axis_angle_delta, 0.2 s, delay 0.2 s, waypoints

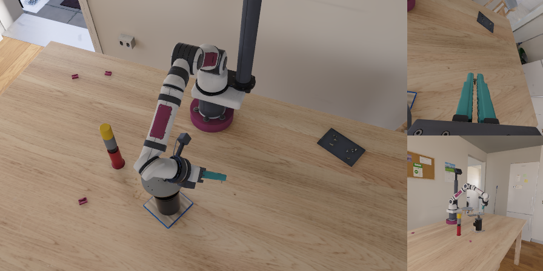R 373 152 231, -47 58 -67, 26 81 52, 6. Camera 844 283 1118, -54 -20 -82, -34 94 -1

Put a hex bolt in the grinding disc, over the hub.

position: 1.4 -3.6 1.3; rotation: 0.00 0.48 -0.88 13.9; gripper: 0.0
